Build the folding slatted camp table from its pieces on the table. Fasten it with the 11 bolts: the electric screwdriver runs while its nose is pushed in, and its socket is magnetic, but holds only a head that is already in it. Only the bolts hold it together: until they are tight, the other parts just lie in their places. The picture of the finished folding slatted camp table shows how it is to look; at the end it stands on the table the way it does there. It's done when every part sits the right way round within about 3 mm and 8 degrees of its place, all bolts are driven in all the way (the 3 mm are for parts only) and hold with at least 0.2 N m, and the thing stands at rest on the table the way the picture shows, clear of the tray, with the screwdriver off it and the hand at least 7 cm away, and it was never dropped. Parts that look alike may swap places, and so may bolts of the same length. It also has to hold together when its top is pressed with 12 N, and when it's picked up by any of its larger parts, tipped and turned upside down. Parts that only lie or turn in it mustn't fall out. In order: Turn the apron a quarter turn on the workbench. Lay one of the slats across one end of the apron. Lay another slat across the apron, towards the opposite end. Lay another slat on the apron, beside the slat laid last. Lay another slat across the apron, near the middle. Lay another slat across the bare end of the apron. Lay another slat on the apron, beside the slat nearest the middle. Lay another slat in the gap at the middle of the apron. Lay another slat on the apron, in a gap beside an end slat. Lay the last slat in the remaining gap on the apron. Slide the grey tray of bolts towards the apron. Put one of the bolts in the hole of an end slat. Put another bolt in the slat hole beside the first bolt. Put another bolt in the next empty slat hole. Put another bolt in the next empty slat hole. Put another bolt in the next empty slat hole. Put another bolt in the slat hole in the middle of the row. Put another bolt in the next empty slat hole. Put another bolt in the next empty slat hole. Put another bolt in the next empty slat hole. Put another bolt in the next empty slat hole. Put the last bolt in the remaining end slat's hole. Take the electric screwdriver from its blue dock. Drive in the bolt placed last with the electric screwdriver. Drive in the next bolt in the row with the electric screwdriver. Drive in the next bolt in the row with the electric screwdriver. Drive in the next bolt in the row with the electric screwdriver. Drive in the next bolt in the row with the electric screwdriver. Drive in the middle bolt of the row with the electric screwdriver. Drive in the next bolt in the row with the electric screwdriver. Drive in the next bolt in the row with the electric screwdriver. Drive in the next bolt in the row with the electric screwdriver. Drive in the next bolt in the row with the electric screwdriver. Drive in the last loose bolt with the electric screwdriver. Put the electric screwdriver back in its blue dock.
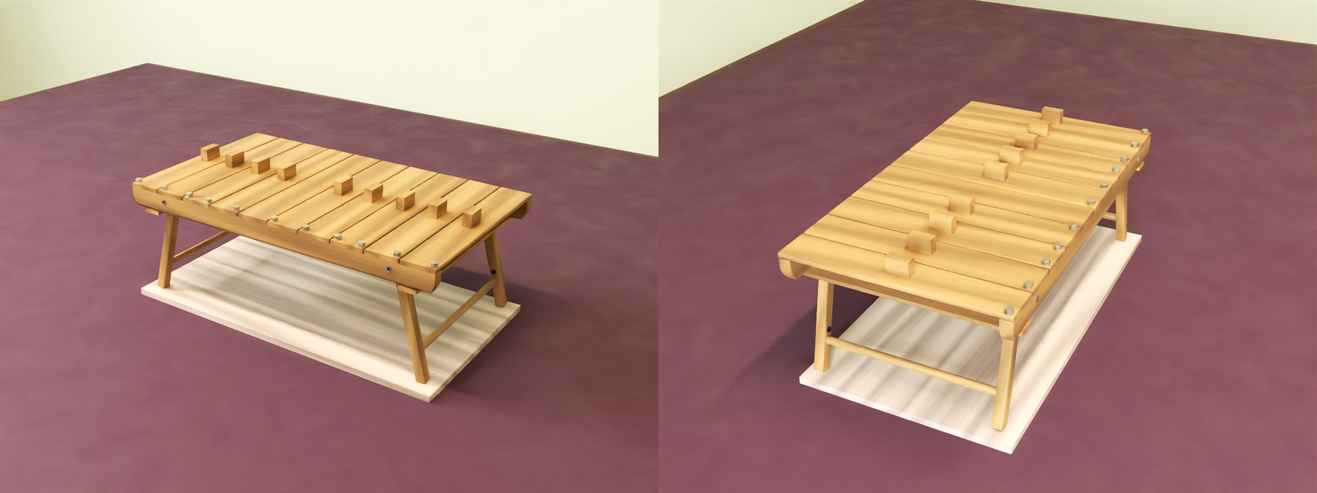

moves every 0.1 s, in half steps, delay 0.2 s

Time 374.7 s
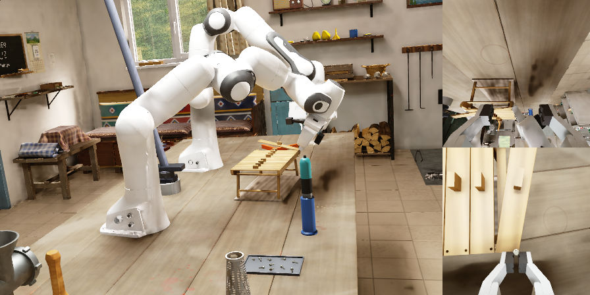C513 R570618735454585526540494591006e502534655 L587608772484591461592500461059e504488804

R498504502500498500500
R498504502500494498500
R497504503
R496506501500496500500
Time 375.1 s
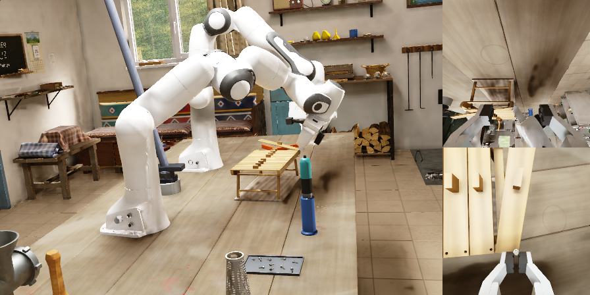C513 R570618735454585528542493590006e502533654 L587608772484591461592500461059e504488804

hold
R496508501
R498508500500498500500
hold
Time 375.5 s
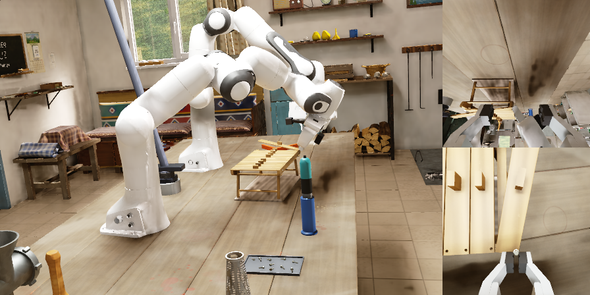C513 R570618735454585526540493592006e502534655 L587608772484591461592500461059e504488804

R498508500500502500500
R498506498500506500500
R498506498500506500500
R498506498500500500500
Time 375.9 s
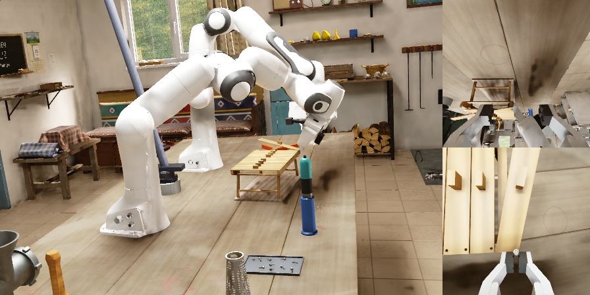C513 R570618735454585526540493592006e502534655 L587608772484591461592500461059e504488804

R498506498500494500500
R496508499500494500500
R496506499500500500500
R496506499498506500500
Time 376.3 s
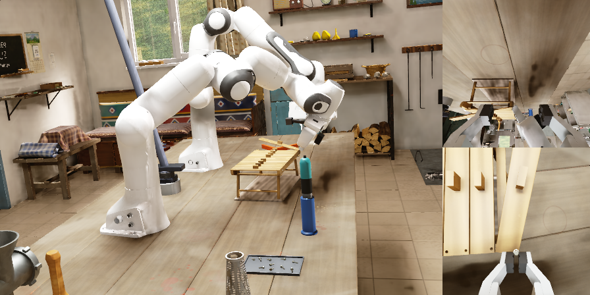C513 R570618735454585527540493591006e502533654 L587608772484591461592500461059e504488804

R494508499
R492508502500500502500
R493506504500494502500
R493508504500492502500
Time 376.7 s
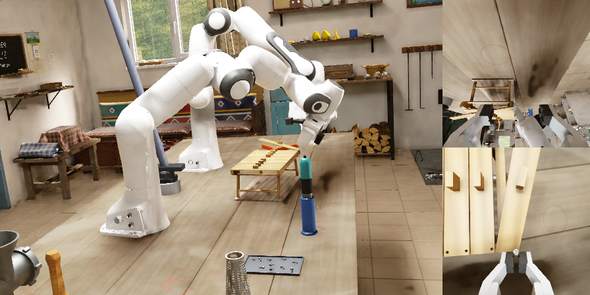C513 R570618735455585527542493591006e501533654 L587608772484591461592500461059e504488804

R493508504500496500500
R495508505500504500500
R495508507500508500500
R495508505500504500500
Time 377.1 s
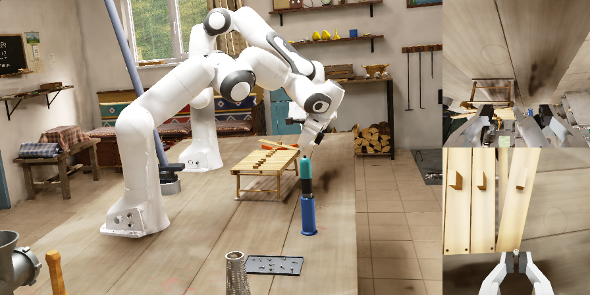C513 R570618735454585526539493592006e502534654 L587608772484591461592500461059e504488804

R497506505500496500500
R499506506500492500500
R499506506500496500500
R498506502500504500500
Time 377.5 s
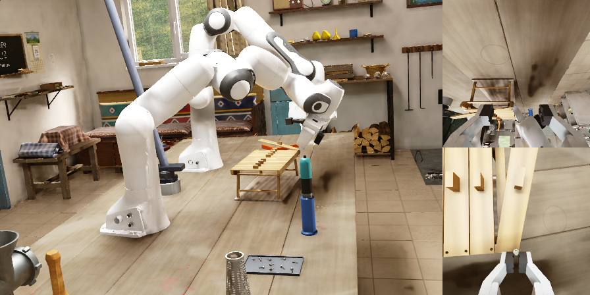C513 R570618735455585527541493591006e501533654 L587608772484591461592500461059e504488804

R500506498500508500500
hold
R498506498500498500500
R497506495500494500500
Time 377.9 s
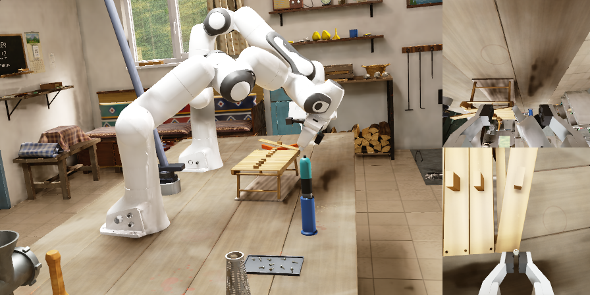C513 R570618735455585527541493591006e502533654 L587608772484591461592500461059e504488804

R497506495500494500500
R497506495500500500500
R495508495500506500500
hold
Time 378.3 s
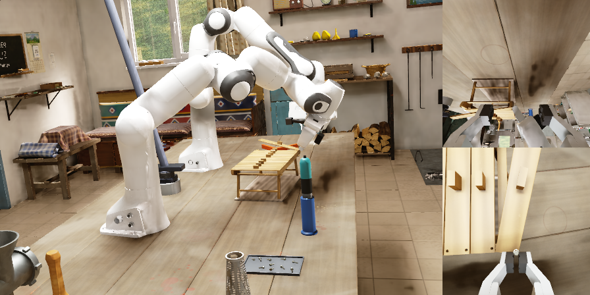C513 R570618735454585526539493592006e502534654 L587608772484591461592500461059e504488804

R495508495498500502500
R491508496498494502500
R492508500498492500500
R494508501500498500500
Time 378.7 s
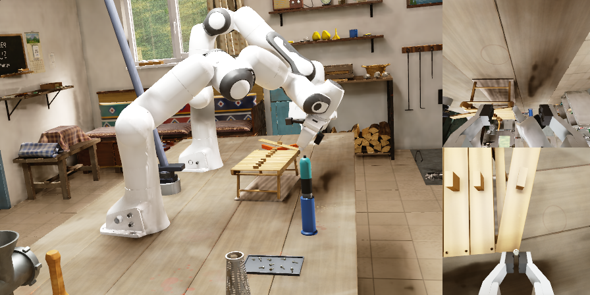C513 R570618735455585528542493591006e501533654 L587608772484591461592500461059e504488804

R497508503500504500500
R497508505500506502500
R495508507
R496506509500496500500
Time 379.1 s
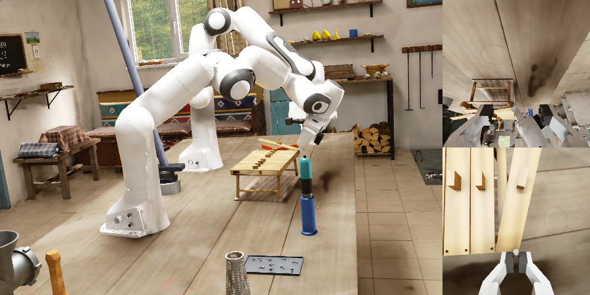C513 R569618734455585527540493591006e501533654 L587608772484591461592500461059e504488804

R497506505500492500500
R498506500500494500500
hold
R498506498500498500500
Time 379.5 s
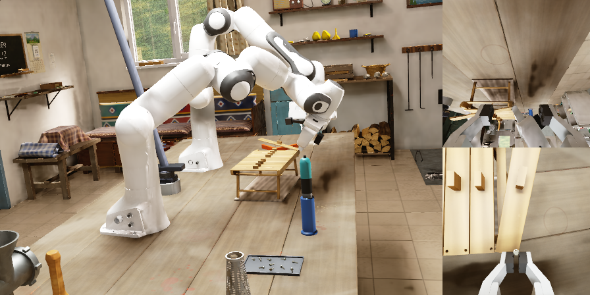C513 R569618735454585526539493592006e502534655 L587608772484591461592500461059e504488804

hold
R503508497
R504508499
R502506502500506500500
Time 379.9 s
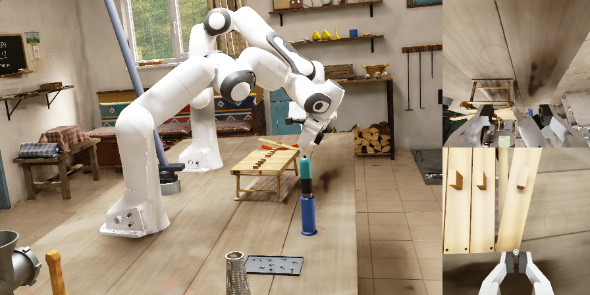C513 R569618735453585525538493592006e502534655 L587608772484591461592500461059e504488804

R500506502500508498500
R500506500
R498506498
hold
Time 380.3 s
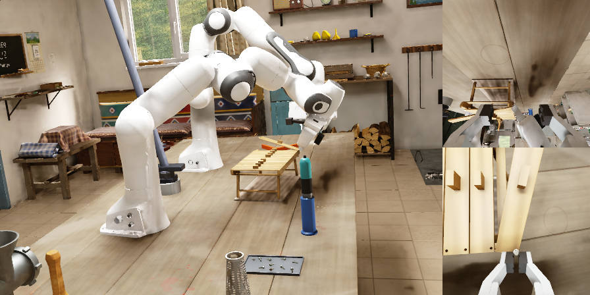C513 R570618735454585527540493591006e502534654 L587608772484591461592500461059e504488804

R498504498500498500500
R498506500
R500506502500498500500
R502506498500494500500
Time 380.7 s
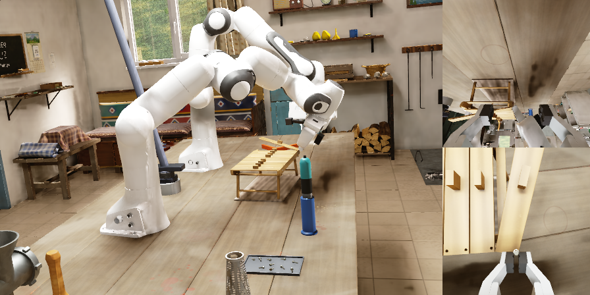C513 R569618735454585527540493591006e502533654 L587608772484591461592500461059e504488804

R499506494
hold
hold
hold
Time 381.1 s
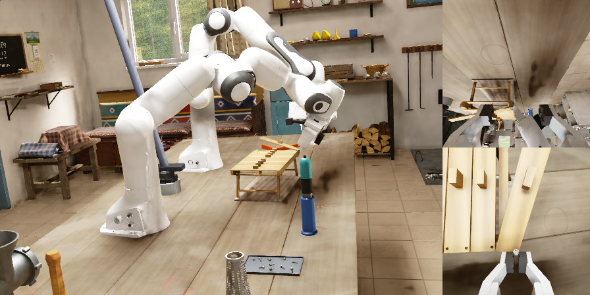C513 R570618734454585526538493592006e502534655 L587608772484591461592500461059e504488804

hold
hold
Re517526466
hold
R497506497e504506491
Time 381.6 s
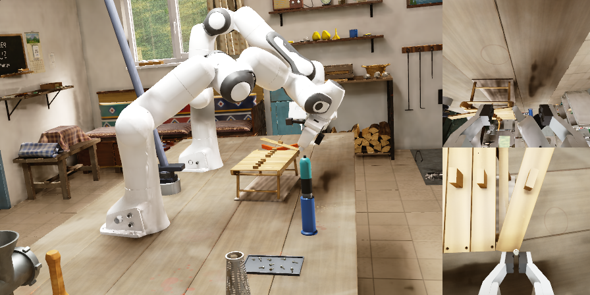C513 R570618734454585526538493592006e502534654 L587608772484591461592500461059e504488804

R498504500e492488518
R498502500500500500500e489484523
R500500500
hold
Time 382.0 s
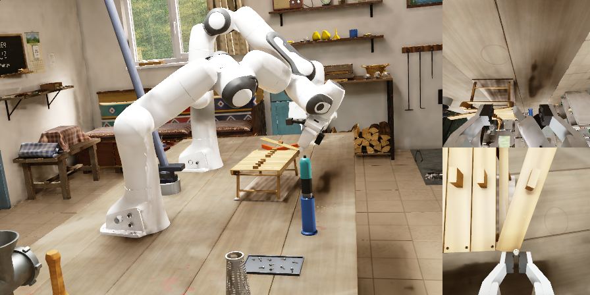C513 R570618734453585526538493592006e503536652 L587608772484591461592500461059e504488804

hold
hold
hold
hold
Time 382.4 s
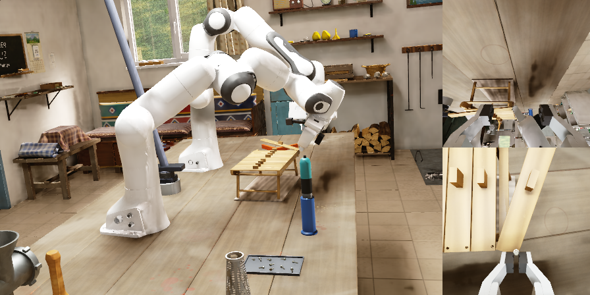C513 R570618734454585526538493592006e502535654 L587608772484591461592500461059e504488804

hold
hold
hold
hold
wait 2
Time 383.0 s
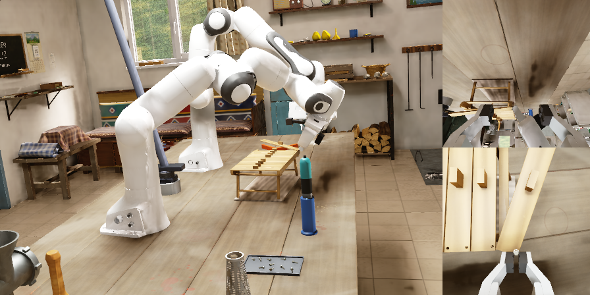C513 R570618734454585526538493592006e502534653 L587608772484591461592500461059e504488804

hold
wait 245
L498496502
L497486505
L491472508500496500500
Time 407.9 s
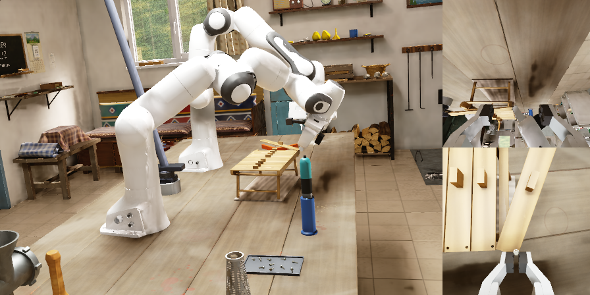C513 R570618734454585526538493592006e502534653 L587608772484591461592500461059e504488804

L484462510502492502500
L475466507507482503470
L464480502511472506500
L456492495514462507500
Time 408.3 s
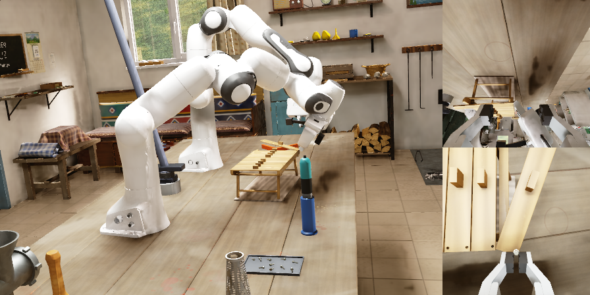C513 R570618734453585526538493592006e502535653 L585603774485591461593501464059e498486805

L454496494514458507500
L453496492513456505500
L453496490513456505500
L452498486513456505500
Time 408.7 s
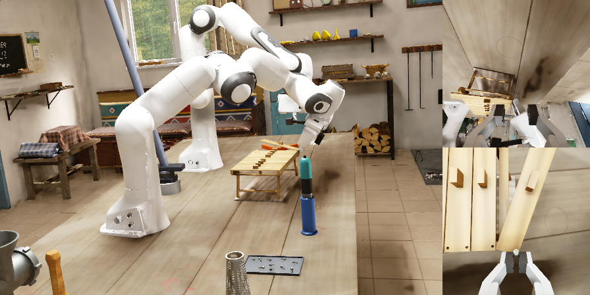C513 R570618734453585526538493592006e502535653 L577600773490593466599507490029e487483805

L450498478511456504500
L453498471511456504500
L456500468509460502500
L460500468507466503500
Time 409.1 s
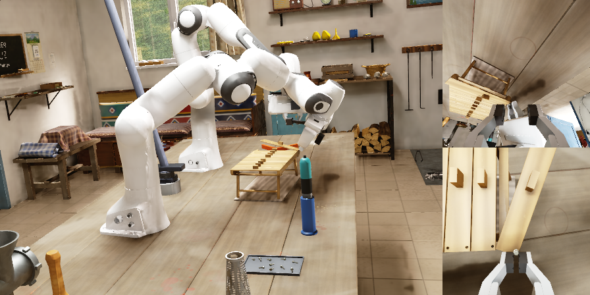C513 R570618734453585526538493592006e502535653 L567600770497596472597510524029e475481804

L465500469506468501500
L469500468506470501500
L469500468504470501500
L469500468504470501500
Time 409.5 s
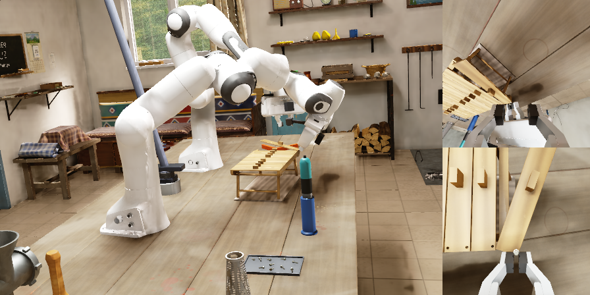C513 R570618734453585526538493592006e502535653 L558599764503597478586509550029e466482803

L470502466504470499500
L477508460504474499500
L488514453502480500500
L497518456502486500500
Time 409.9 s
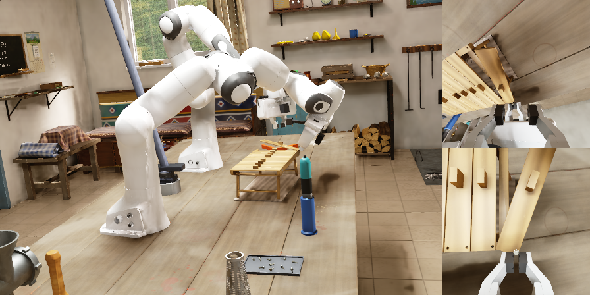C513 R570618734453585526538493592006e502535653 L552600757507598483572507569029e460483801

L501516465500492498500
L502510479500496498500
L500504490
hold
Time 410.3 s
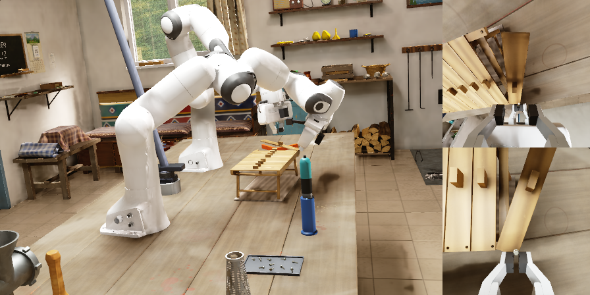C513 R570618734454585526538493592006e502534654 L550603748510598485563505577029e465483798

hold
hold
hold
hold
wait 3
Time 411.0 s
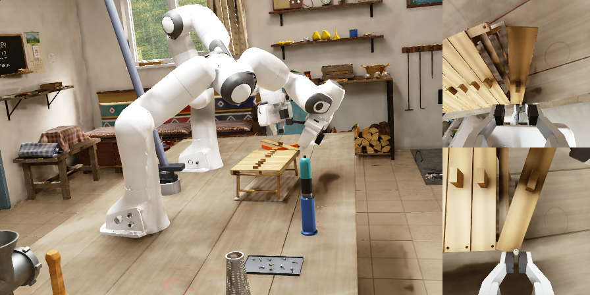C513 R570618734454585526538493592006e502534653 L550603747511598485563505578029e466482797

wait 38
L502502500500500500492
L504508499500502500500
L504518499502504500500
L504524499503504497500
L506526499
